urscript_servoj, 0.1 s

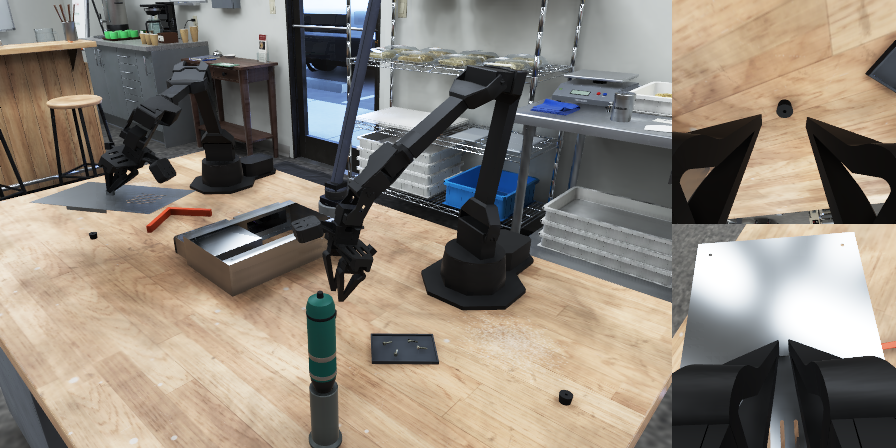R joints 41 29 65 -34 87 -75, 507 -233 166, 34 -43 -83, -86 -49 -10, 7. L joints 25 -8 135 -1 38 1, 344 344 58, 25 -10 -96, 41 91 1, 40. Camera 943 953 587, -64 -65 -41, -71 71 -2
servoj([0.7115, 0.5112, 1.1402, -0.5862, 1.5243, -1.3109]) # right
rq_move(226) # right
servoj([0.4278, -0.1442, 2.3557, -0.0227, 0.6611, 0.0141]) # left
rq_move(99) # left

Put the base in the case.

servoj([0.7822, 0.5304, 1.1105, -0.5786, 1.5176, -1.3655]) # right
rq_move(255) # right
